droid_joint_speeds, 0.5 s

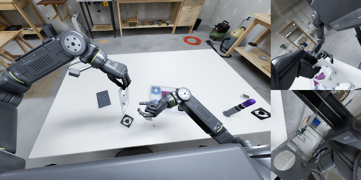R joints 1 41 -20 122 125 -72 -166, 320 -53 1043, 34 94 -1, -94 34 0, 20, tips 12 23 105, 20 55 105, 6 55 105, -8 34 55, -18 33 50. L joints 77 41 -66 117 117 -69 -37, 368 17 1145, -7 -19 -98, 33 92 -20, 0, tips 14 -40 101, 19 -44 104, 5 -44 103, -8 -36 47, -18 -35 43. Torso joints 790. Base. Head -6 54. Camera 126 -8 1451, 58 -6 -81, -10 -99 0

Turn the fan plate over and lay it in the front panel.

[0.00, 0.00, 0.00, 0.00, 0.00, 0.00, 0.00, 0.76, 0.000, 0.000, 0.000, 0.000, 0.000, 0.000, 0.000, 0.000, 0.000, 0.000, 0.000, 0.000, 0.000, 0.000, 0.000, 0.00, 0.00, 0.00, 0.00, 0.00, 0.00, 0.00, 1.00, 0.000, 0.000, 0.000, 0.000, 0.000, 0.000, 0.000, 0.000, 0.000, 0.000, 0.000, 0.000, 0.000, 0.000, 0.000, 0.000, 0.000, 0.000, 0.000, 0.00, 0.00]
